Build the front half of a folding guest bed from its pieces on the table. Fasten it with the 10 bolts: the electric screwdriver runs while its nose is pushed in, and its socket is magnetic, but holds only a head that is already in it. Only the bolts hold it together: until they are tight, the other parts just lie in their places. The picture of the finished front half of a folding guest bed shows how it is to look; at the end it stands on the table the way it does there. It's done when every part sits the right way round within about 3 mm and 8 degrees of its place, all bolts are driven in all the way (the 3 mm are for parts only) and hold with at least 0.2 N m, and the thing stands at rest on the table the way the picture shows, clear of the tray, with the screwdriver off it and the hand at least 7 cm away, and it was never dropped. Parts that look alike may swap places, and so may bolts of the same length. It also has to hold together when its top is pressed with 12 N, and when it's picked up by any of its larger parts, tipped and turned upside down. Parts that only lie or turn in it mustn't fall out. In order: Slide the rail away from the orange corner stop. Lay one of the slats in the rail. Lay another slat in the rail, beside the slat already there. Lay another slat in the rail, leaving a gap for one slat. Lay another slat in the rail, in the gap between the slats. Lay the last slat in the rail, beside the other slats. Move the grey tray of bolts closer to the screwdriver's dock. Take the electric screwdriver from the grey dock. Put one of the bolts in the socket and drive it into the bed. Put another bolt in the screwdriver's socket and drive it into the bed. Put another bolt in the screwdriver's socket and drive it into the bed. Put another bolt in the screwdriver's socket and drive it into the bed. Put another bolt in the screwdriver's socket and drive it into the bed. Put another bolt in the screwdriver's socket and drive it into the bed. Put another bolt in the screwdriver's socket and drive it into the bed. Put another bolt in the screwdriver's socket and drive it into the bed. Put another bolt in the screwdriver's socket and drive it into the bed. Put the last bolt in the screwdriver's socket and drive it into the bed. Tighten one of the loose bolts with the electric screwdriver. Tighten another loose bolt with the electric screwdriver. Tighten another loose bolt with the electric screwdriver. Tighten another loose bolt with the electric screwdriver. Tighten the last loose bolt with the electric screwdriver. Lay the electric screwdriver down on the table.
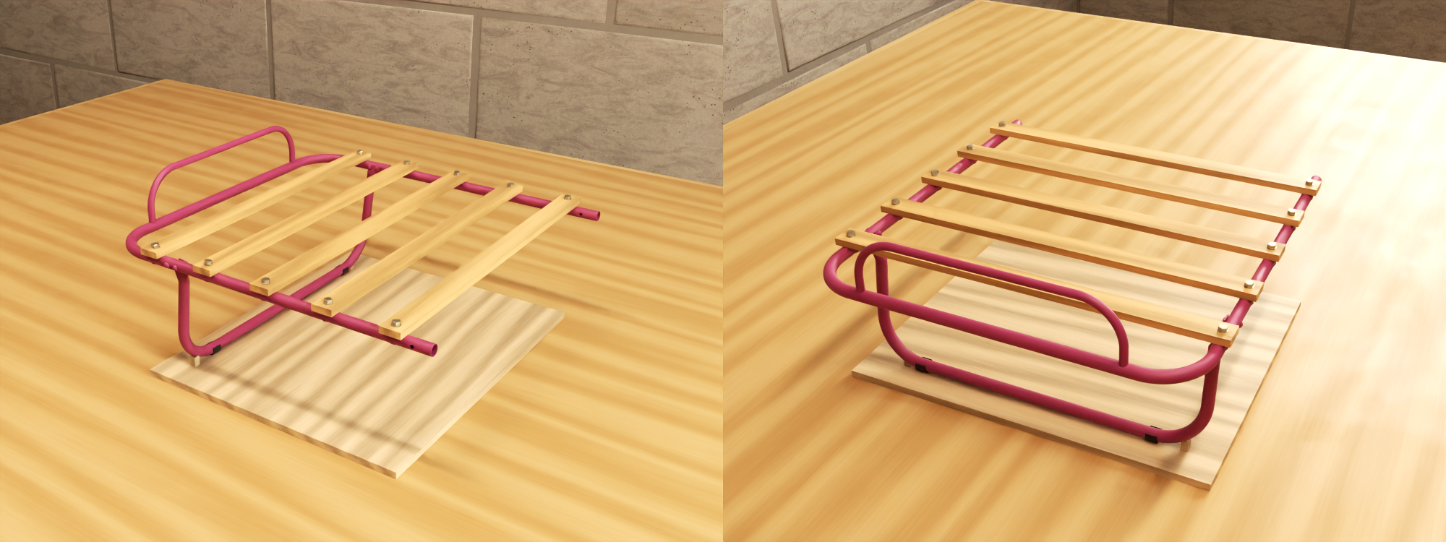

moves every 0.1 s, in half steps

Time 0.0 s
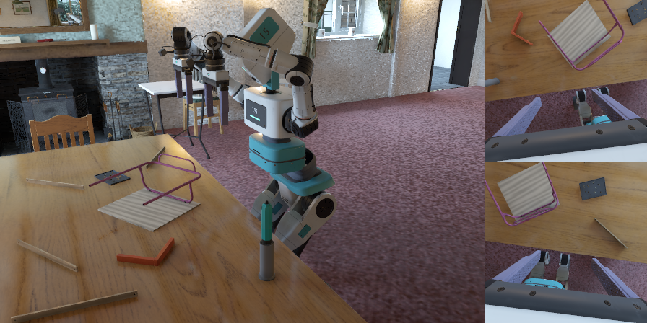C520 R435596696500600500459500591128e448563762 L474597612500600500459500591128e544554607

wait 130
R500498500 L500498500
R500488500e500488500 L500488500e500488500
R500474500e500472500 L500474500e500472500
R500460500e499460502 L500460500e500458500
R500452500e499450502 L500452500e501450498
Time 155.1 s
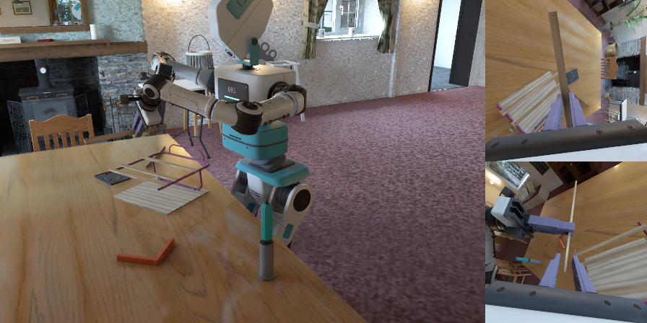C520 R419604626499562422458571557030e402563752 L401607616458571557458429557016e499581558

L500500500
L499500502
hold
hold
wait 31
R499496504
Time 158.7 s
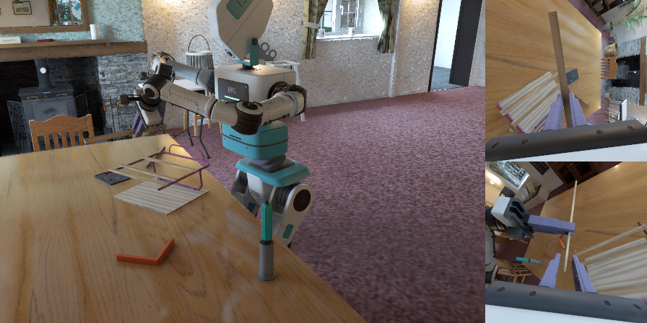C520 R419604626499562422458571557030e402563752 L401607616458571557458429557016e499581559

R500486517
R497480537502502497500 L503504502497502501500
R492488562507508490500 L507510507489508502500
R487506580511518481500 L513522516481516504500
R481530589516526470500 L519534525471526504500
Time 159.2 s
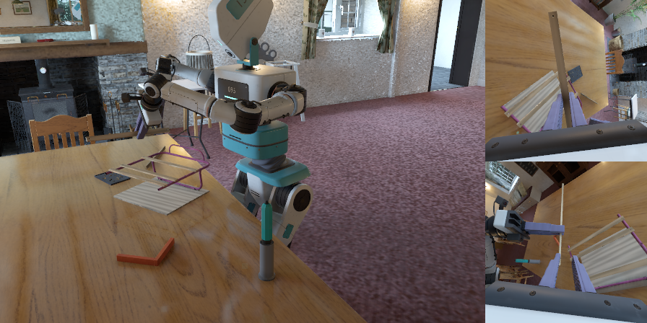C520 R416603641499567426472571564030e408567764 L403611618461576553465435568016e498581559

R476548592519532465500 L523544530463532504500
R475556594522536464500 L526548532459538504500
R474556596524538465500 L528548534459542504500
R472554595524538468500 L531546533461544500500
R472554595523540470504 L532546534462546499500
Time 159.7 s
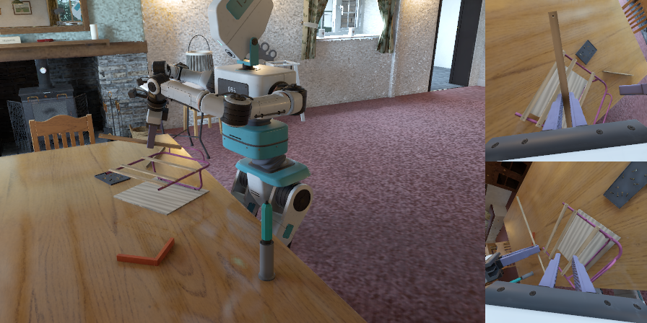C520 R409617667499580440519559579030e420580779 L411624627476591533500466594016e491577565

R475554594522542471500 L530546535463546497500
R477554595524544472500 L530548535464546493500
R475554594524544475497e541534525 L532546534466548489500
R475552594523544477500 L531546533471548490500
R475550597522546479500 L530546530473546489500
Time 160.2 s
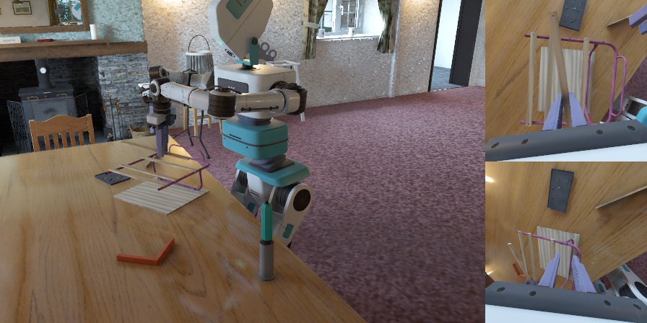C520 R402632694500591458563533570031e432589788 L420637636493599509542494591016e480574577

R477550598523546480500 L526544525479538488500
R475550594522546481500 L515542517487526491500
R473550593523548484500e531514511 L508542510492514494500
R475550594523548487500 L503538502497506498500
R477550595524548490500 L500528500
